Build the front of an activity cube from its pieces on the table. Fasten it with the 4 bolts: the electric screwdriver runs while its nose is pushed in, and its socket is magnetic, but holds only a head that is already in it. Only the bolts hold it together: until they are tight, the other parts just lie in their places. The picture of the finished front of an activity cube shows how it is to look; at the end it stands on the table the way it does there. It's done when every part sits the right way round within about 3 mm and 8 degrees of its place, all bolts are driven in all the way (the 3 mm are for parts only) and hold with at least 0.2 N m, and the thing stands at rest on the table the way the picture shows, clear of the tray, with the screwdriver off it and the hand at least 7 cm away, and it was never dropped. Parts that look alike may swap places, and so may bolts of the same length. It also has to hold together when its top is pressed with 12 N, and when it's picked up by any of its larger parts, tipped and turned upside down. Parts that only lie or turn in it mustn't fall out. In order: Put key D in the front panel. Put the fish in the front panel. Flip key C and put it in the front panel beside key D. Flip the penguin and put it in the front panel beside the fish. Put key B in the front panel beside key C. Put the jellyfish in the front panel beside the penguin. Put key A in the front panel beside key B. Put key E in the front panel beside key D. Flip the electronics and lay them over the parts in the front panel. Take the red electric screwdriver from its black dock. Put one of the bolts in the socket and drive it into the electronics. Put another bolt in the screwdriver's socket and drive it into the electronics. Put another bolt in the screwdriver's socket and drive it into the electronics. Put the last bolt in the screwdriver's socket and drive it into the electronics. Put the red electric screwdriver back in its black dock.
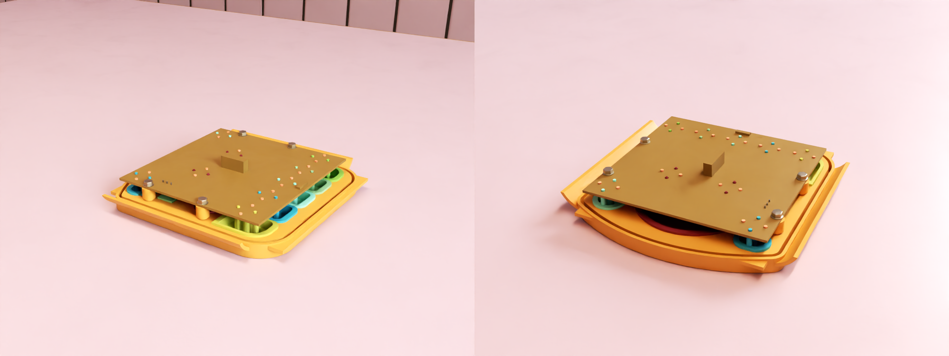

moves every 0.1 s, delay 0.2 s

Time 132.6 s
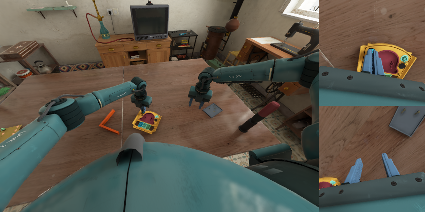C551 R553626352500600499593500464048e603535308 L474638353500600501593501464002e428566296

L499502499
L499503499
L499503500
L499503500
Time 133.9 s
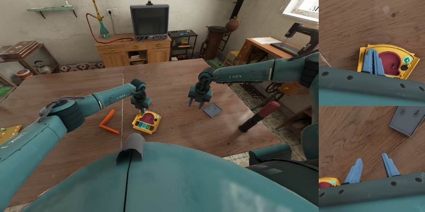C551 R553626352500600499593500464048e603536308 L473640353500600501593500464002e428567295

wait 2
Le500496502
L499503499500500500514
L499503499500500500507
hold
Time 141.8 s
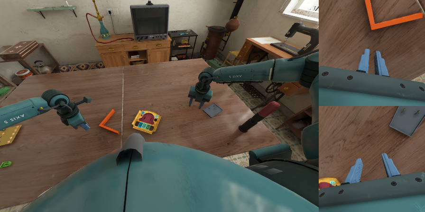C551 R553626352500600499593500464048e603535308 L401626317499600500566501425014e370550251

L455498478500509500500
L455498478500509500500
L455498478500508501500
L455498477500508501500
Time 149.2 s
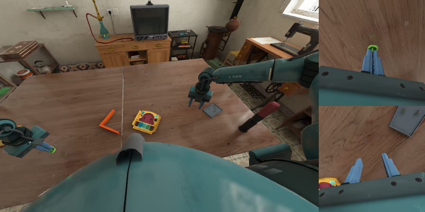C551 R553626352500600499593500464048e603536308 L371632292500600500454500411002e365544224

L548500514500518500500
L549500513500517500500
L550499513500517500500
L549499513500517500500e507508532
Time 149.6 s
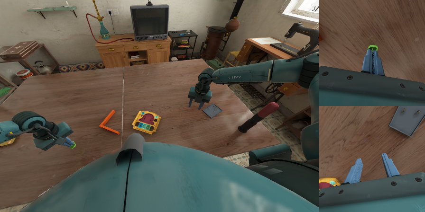C551 R553627352500600499593500464048e603536308 L392633298499600500432500427002e366547233

L550499514500517499500
L550498514500517499500
L550499513500517500500
L549500513500517500500
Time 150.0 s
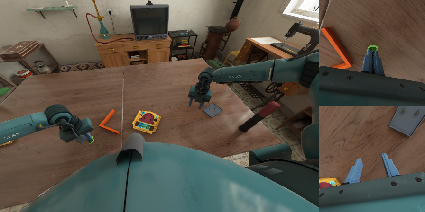C551 R553626352500600499593500464048e603536308 L414631304500600500415500447002e369551247

L549501514500518500500
L549501514500518500500
L550500514500517500500
L549500514500517500500e531505537
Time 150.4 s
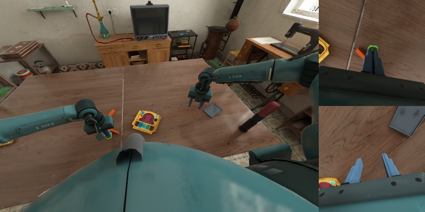C551 R553626352500600499593500464048e603536308 L436631310499600500404499471002e377556263

L549500514500517500500
L549500514500517499500
L549500513501517499500
L550500513501517500500
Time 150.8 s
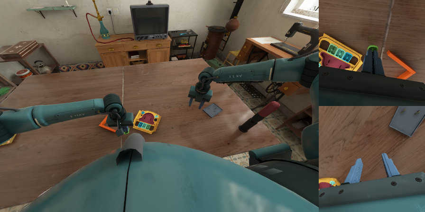C551 R553625352500600499593500464048e603535308 L458631316499600500400499497002e392558280

L546500512500516500500
L543501511500515500500
L534504509501512500500
L525506507501509499500
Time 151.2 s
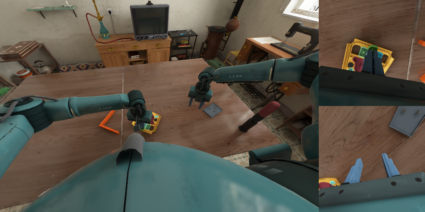C551 R553625352500600499593500464048e603535308 L479631321499600500403499522002e409560291

L515510504500505499500
L506513501
L501510500
hold
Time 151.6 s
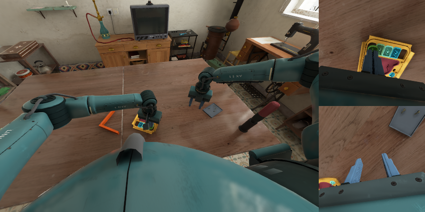C551 R553625352500600499593500464048e603535308 L488635324500600500406500533002e421562295

hold
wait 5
L500501500
L500503501
L500504501
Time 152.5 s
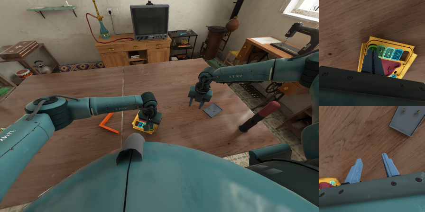C551 R553625352500600499593500464048e603535308 L488636324500600501406500533002e421563295

L500504500
L500504500
L501503500
L501503500
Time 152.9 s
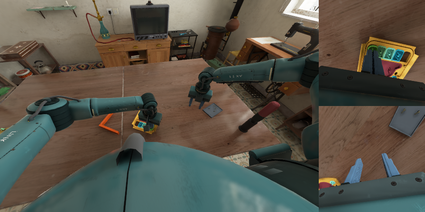C551 R553625352500600499593500464048e603535308 L488638324500600500406500533002e422564295

L500504501
L500504501
L500503500
L500504500
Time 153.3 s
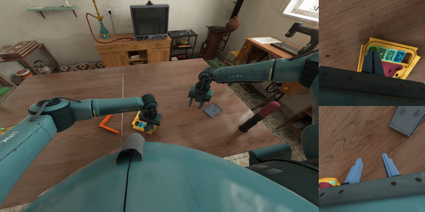C551 R553625352500600499593500464048e603535308 L488640324500600500406500533002e422565295

hold
hold
L500504500
hold
hold
L500503500
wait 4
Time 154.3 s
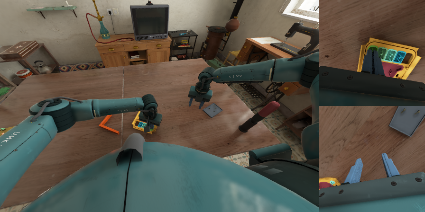C551 R553625352500600499593500464048e603535308 L488640324500600501406500533002e422565295

hold
Le503490504
hold
L500503500500500500514
L500503500500500500507
hold
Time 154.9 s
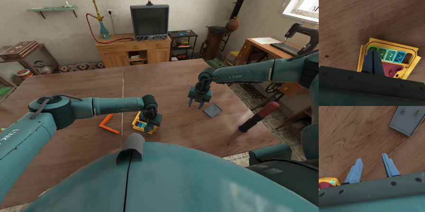C551 R553626352500600499593500464048e603536308 L488641324500600501406500533003e423563296

hold
hold
L500497500
L500491500
L500484501
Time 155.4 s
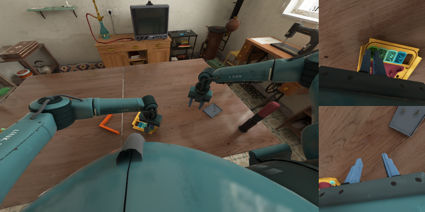C551 R553626352500600499593500464048e603536308 L488642324500600501406500533008e423563296

L500479501
L500480500
L500485500
L500490499
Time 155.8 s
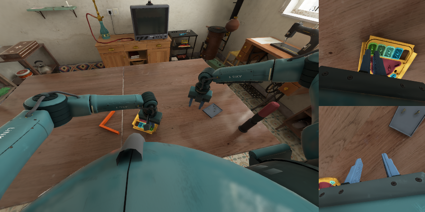C551 R553626352500600499593500464048e603536308 L488635324500600501406500533008e422560296

hold
hold
hold
hold
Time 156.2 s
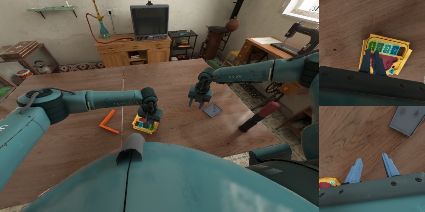C551 R553626352500600499593500464048e603536308 L488631324500600501406500533008e421557297

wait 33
B500501500
B500505500
B500512500
B499519500
B499525500
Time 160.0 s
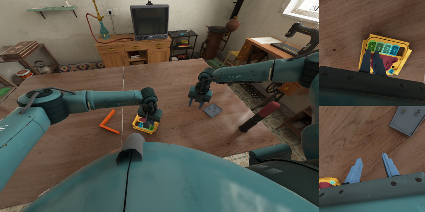C551 R553626352500600499593500464048e603536308 L488631324500600501406499533008e421557297

B499530500
B500532500
B500532500
B499532499
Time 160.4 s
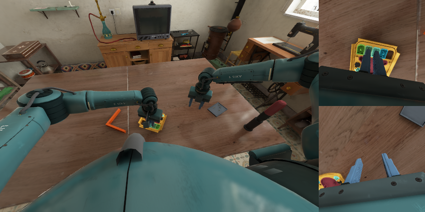C551 R553626352500600499593500464048e603536308 L488631324500600501406499533008e421557297

B499531499
B499526500
B500522500
B500516500
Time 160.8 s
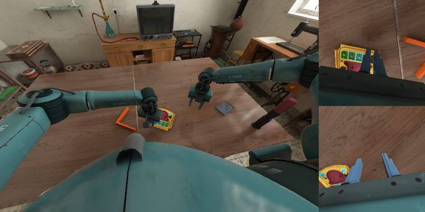C551 R553626352500600499593500464048e603536308 L489631324500600501406500533008e421557297

B500508500
hold
hold
hold
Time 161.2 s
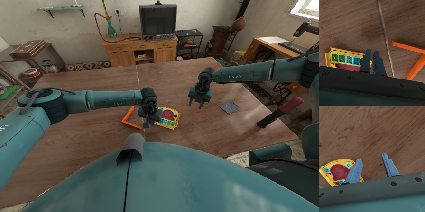C551 R553626352500600499593500464048e603536308 L489631324500600501406500533008e421557297

hold
hold
hold
hold
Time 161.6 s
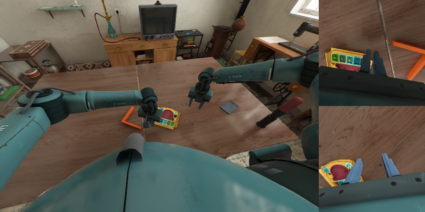C551 R553626352500600499593500464048e603536308 L488631324500600501406500533008e421557297

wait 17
L496500499500498500506
L490499496500495500500
L482499493500491500500
L472500490500487500500
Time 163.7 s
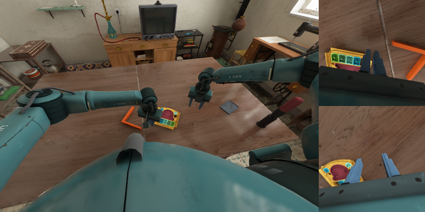C551 R553626352500600499593500464048e603536308 L488631324500600501405500532010e420557297

L463500486500483500500
L457498484500480500500
L454497483500478500500
L454497482499478500500
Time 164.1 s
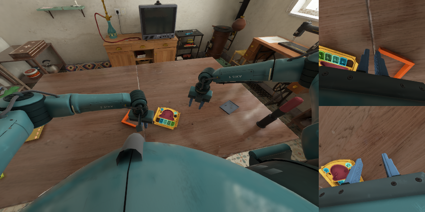C551 R553626352500600499593500464048e603536308 L476630320500600501401500513014e409557292

L453497482499478500500
L453498482500477500500
L452499481500477500500
L452499481499478500500
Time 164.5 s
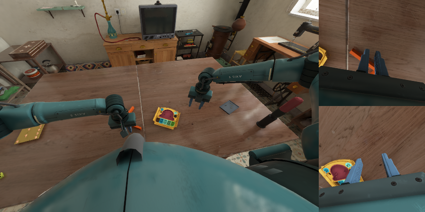C551 R553626352500600499593500464048e603536308 L456629312500600501402500480014e391555280

L453498482499478500500
L453498482499478500500
L454498483500479500500
L453498482500478500500
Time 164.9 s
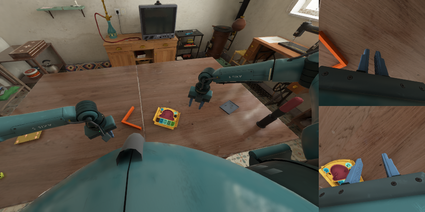C551 R553626352500600499593500464048e603536308 L435628304500600500415500448014e376552262

L453498481500478500500
L453498482499478501500
L453498482499478501500
L454497483500478500500
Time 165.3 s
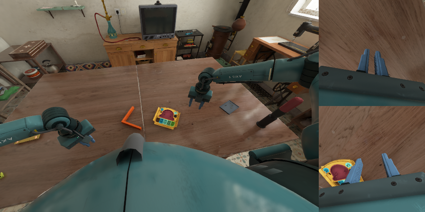C551 R553626352500600499593500464048e603536308 L415627296500600501437501423014e367548242

L453497482500477500500
L453498481500477500500
L453498482500478500500
L453497482500478500500
